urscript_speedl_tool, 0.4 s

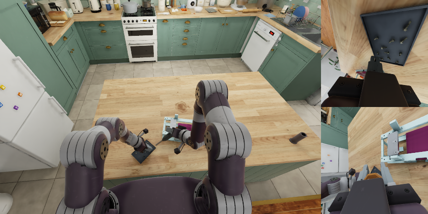R 63 733 432, -47 63 62, 83 56 6, 35. L -73 896 385, 55 84 3, -43 25 87, 2. Base. Camera 934, 0 76 64, 100 0 0

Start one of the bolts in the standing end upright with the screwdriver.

speedl(in_tool([0.000, 0.001, 0.002, 0.00, 0.00, 0.00]), a=5) # right
rq_move(185) # right
speedl(in_tool([-0.032, 0.013, 0.016, 0.03, -0.27, 0.94]), a=5) # left
rq_move(255) # left
set_base([0.000, 0.000, 0.000])
